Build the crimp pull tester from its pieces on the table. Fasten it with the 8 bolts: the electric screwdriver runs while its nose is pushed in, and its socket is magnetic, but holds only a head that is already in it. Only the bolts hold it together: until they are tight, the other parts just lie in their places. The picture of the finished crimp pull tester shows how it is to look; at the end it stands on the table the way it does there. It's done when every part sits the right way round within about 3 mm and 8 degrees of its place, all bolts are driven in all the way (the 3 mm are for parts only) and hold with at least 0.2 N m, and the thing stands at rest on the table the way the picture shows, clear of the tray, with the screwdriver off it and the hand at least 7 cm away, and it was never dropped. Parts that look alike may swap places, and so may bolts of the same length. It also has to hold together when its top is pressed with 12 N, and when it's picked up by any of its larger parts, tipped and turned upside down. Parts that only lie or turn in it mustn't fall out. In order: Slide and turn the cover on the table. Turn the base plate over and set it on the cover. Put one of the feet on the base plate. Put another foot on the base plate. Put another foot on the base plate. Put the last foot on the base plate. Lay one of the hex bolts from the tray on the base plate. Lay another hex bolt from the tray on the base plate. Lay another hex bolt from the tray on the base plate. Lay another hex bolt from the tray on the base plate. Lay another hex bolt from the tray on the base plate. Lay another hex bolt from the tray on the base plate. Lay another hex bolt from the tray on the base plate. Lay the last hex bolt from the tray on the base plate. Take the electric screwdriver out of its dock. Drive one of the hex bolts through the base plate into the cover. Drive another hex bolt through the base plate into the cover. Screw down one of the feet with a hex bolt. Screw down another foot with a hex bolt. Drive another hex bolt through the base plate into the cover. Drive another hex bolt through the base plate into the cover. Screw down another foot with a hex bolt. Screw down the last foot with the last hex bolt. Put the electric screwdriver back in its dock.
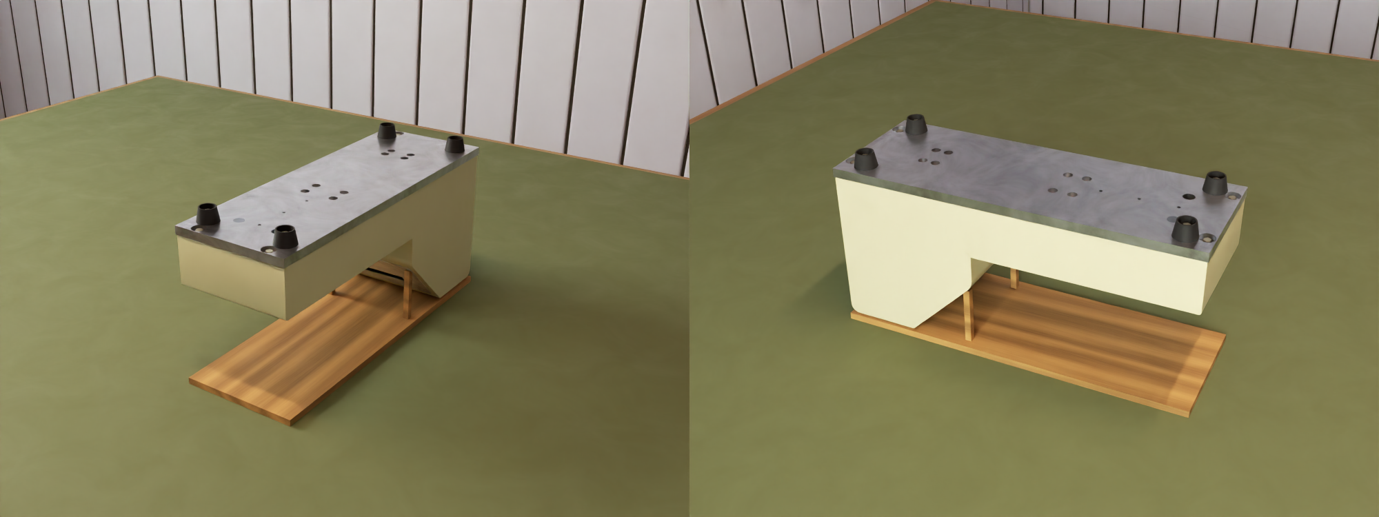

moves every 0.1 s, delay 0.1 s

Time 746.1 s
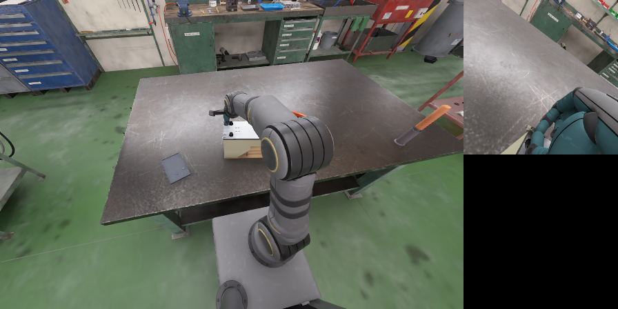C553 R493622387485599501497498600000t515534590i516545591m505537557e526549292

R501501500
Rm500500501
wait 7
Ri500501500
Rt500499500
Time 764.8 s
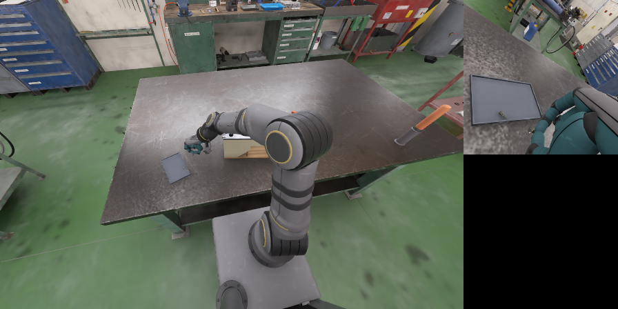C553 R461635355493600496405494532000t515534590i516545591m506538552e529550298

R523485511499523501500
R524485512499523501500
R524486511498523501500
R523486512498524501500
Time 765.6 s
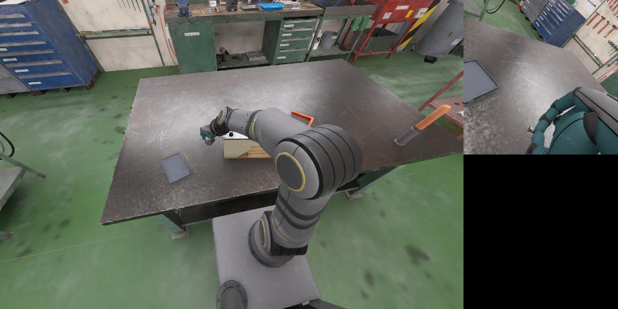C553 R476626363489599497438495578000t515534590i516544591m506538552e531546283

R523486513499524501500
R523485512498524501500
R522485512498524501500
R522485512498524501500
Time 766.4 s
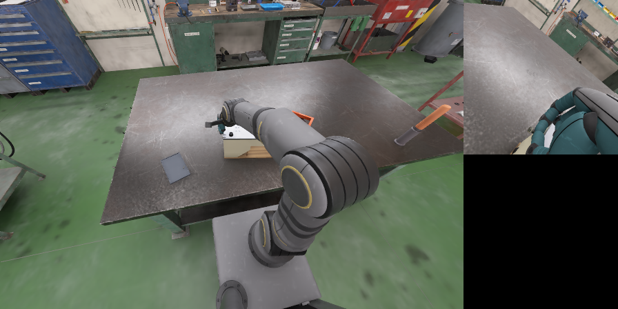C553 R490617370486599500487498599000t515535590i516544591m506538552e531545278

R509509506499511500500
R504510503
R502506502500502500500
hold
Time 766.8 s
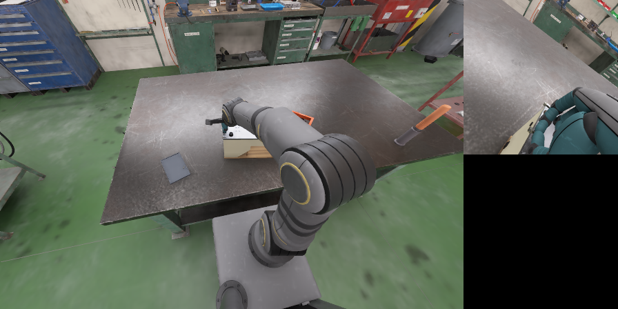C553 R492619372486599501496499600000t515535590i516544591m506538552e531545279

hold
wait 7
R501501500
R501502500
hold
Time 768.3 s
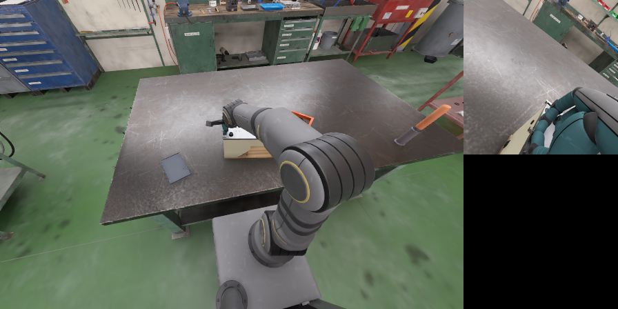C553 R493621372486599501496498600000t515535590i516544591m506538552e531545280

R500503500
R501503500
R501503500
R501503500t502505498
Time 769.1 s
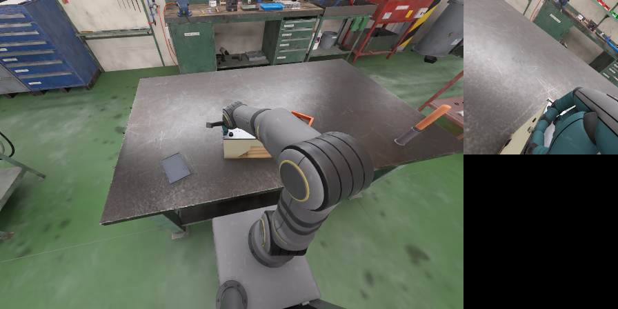C553 R493622372486599501496498600000t515535590i516545591m506538552e531545280

hold
hold
hold
hold
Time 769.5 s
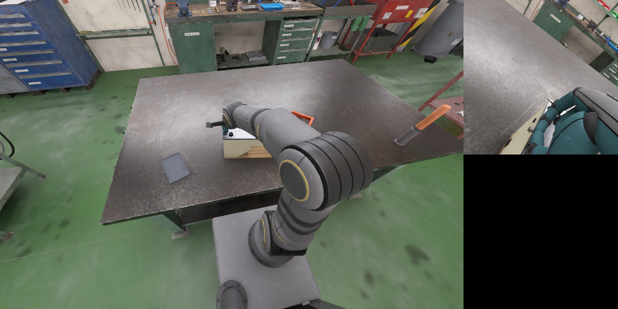C553 R492622372486599501496498600000t516535590i516545591m506538552e531545280

R501500500
R502500500
hold
R503500501
hold
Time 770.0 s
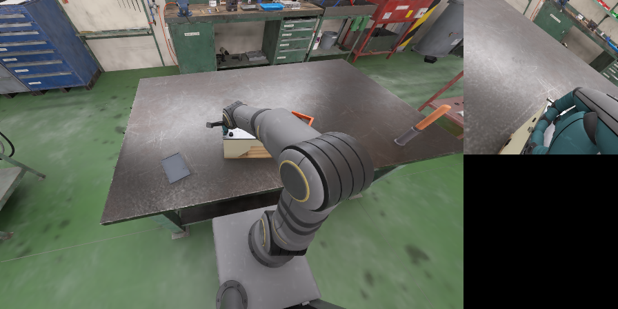C553 R493622372486599501496498600000t516535590i516545591m506538552e531545280

hold
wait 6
Rt500504498
R501501500t500502499i500497498
Rm500500501
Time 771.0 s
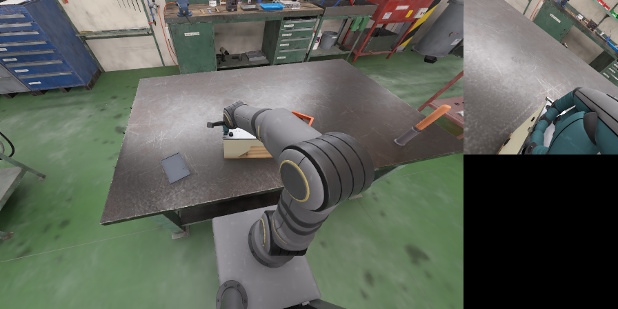C553 R493622372486599501496498600000t516535590i516545591m506538552e531545280

R501502500t500501500i500498499m500499502
Rm500499503
Ri500499499m500499503
R502502501t499500500m500500503
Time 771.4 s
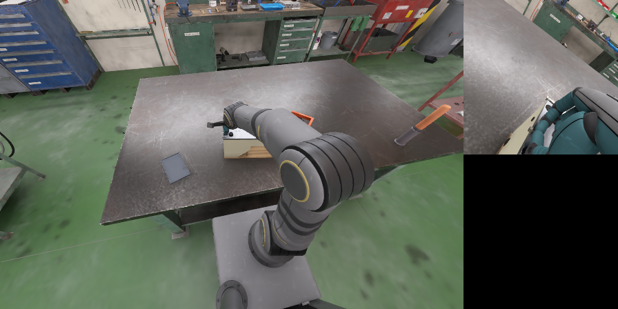C553 R493622372486599501496498600000t516534590i516545591m506537555e531545280

R502501501
R503501501i500499500m500500502
Rm500500502
hold
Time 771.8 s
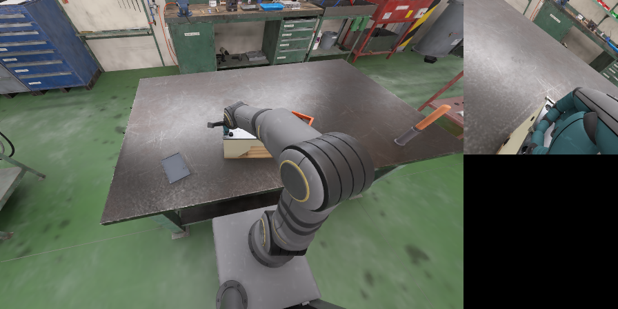C553 R493620371486599502499498600000t515534590i516545591m506537557e528543278

R501502500
Rm500500501
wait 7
Ri500499500
Rt500499500i500501500
Rt500498500i500502500
hold
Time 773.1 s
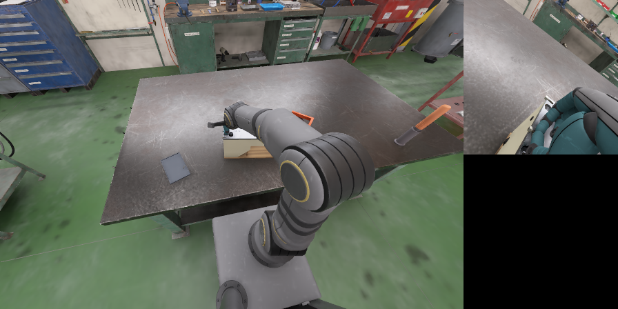C553 R494622372486599501496498600000t515534590i516545591m506537559e531545280

hold
R500500501t500498501i500502501
R500497501t500497501i499503501
R500494501t500495501i499505501
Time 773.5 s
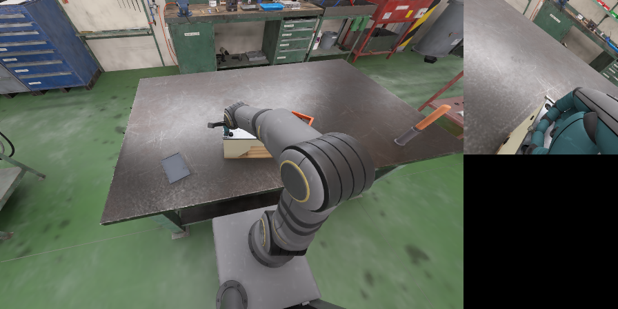C553 R493620371486599502499498600000t515533589i516546591m506537559e528543278

R500490500i499505501
R500489500t500498500i500502500m500500501
Rm500500502
Rt499500500m500500503
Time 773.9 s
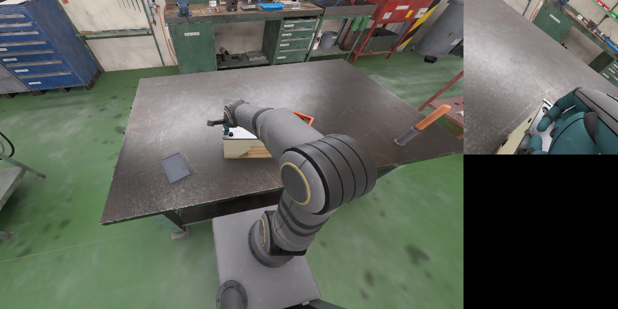C553 R494619372486599501496498600002t515529590i515551592m506537559e531545278

hold
hold
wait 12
R498499499500498500500
R491497497501493500500
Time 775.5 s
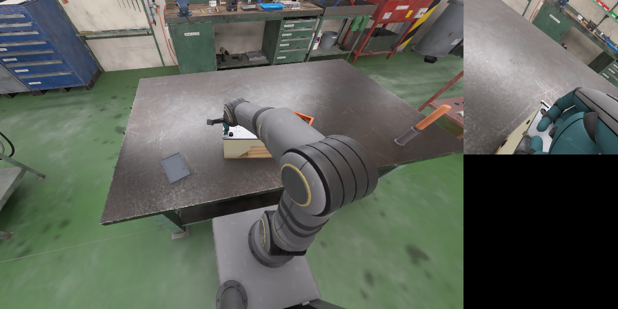C553 R493619372486599501496498600002t514529590i515550591m506537562e531545278

R483496494501487499500t500499500
R476495491501481498500
R471495488502478498500
R470495487502477498500
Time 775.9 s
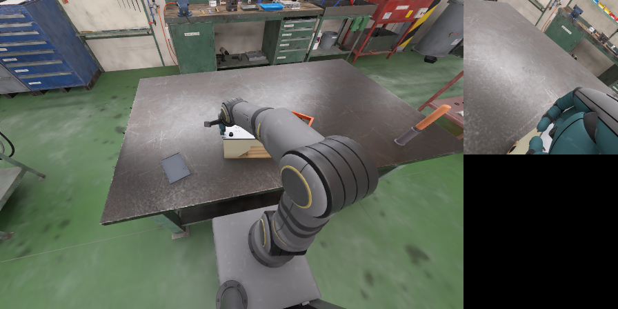C553 R487617369488599500478497598003t514528590i515550591m506537562e531545278

R468496487502477498500
R468497487502477497500
R467498487501476497500t500499500i499501500
R467498487501476498500
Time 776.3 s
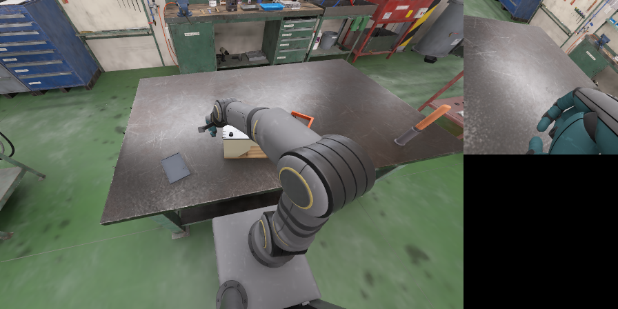C553 R478616365490600500457496590003t514528590i515550591m506537562e531545278

R468500487501476498500
R468502487502476498500
R468507487502477498500
R468513487502477498500
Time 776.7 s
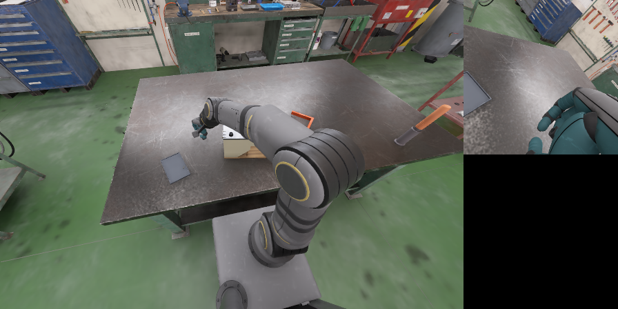C553 R466617360494600499431496573004t514527590i515551592m506537562e529546282

R467521487502477498500i500501500
R468531487502477498500
R469541488501477498500
R472552490501479498500e487514538
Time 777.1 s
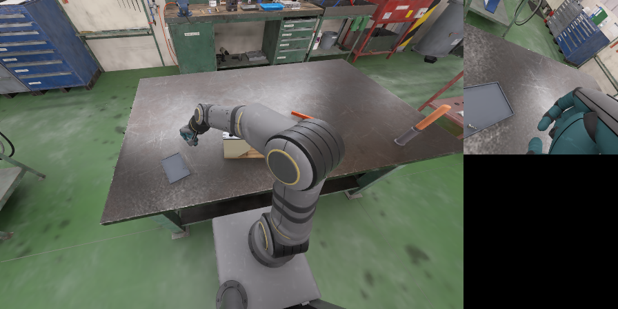C553 R457624356496600500417497555005t514527590i515552592m506537562e528547288

R475558492501482498500
R479560493501484499500
R482556493501486499500
R486545494501489500500
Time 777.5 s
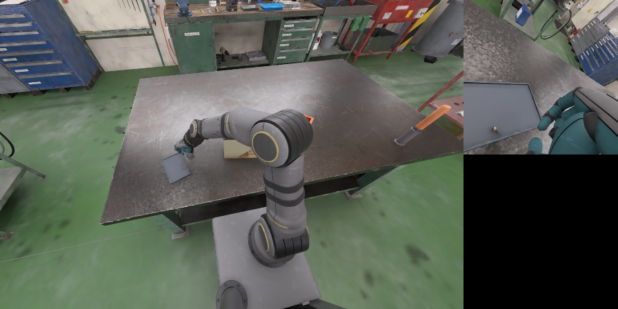C553 R449643353499600500407499536005t514527590i515552592m506537562e523553301

R490532495501492500500
R495517497
hold
hold
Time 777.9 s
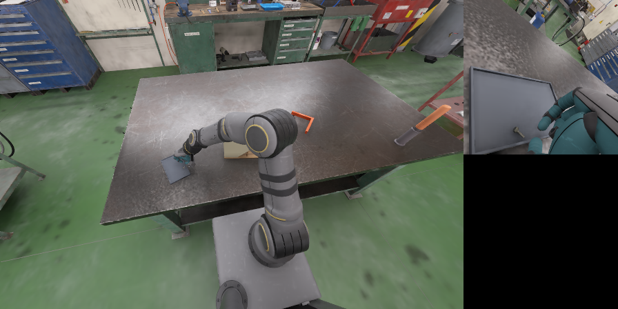C553 R445653352499600501404499528005t514527590i515552592m506537562e521558310

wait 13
R500501499500498499500
R500503497500493498500
R499506496499489496500
R499509495499487496500
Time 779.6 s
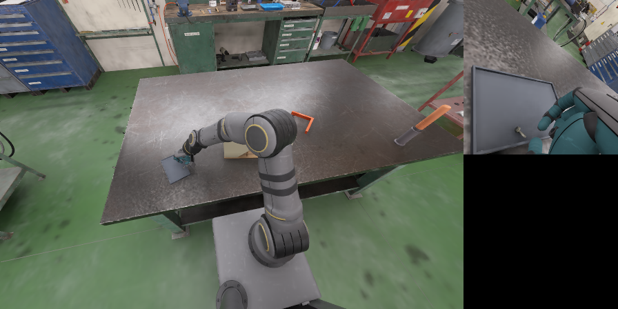C553 R445653352500600501403499526005t514527590i515552592m506537562e521559310

R499510496499489496500
hold
hold
R501501500500499500500
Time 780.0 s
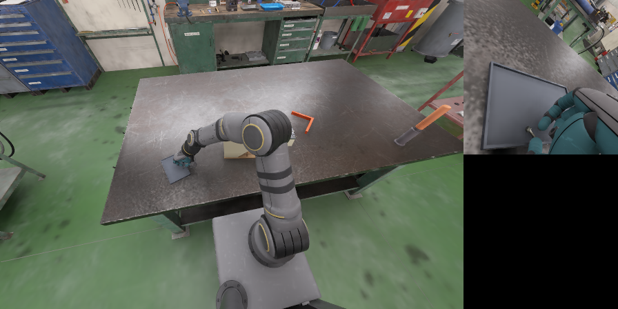C553 R445656350504600501401504513005t514527590i515552592m506537562e519561313

hold
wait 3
R500501499
hold
R500502499
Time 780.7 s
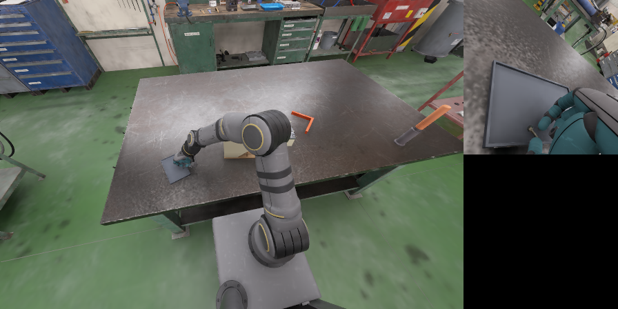C553 R445657350504600501401504512005t514527590i515552592m506537562e519562313

R501499500t501499501
hold
hold
hold
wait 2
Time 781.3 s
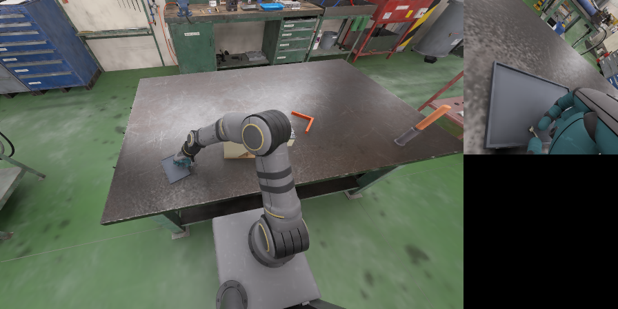C553 R445657350504600501401504512005t515527590i515552592m506537562e519561313

Rt500504500i500496500
Rt500502499i500498499
R500500500t500504498i501496498m500500498
Rt500506497i501495497m500500497
Rt500505498
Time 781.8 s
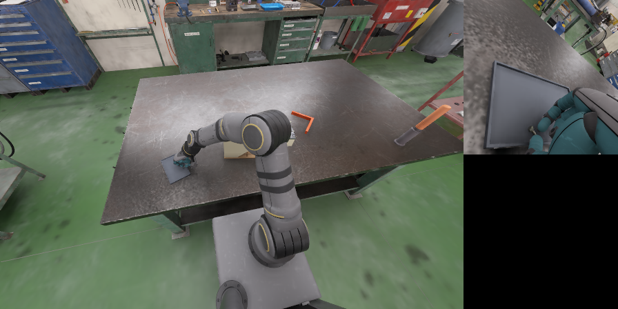C553 R445657350504600501401504512001t515530589i515549590m506537561e519561313

Rm500500497
Rt500502500i500498500m500500497
Rt500502500i500498500
Rt499497503i499503503m500499503
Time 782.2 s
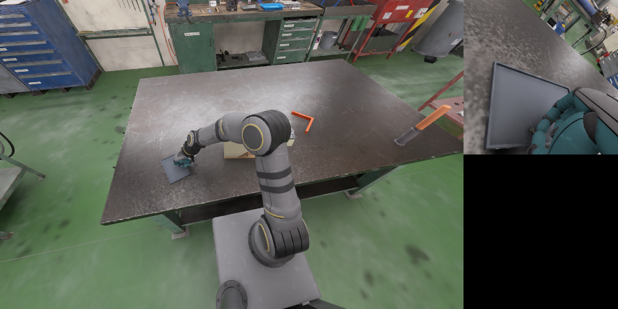C553 R445657350504600501401504512000t515534588i516545589m506537557e519562313

Rt500496502m500498504
hold
Rm499500502
hold
hold
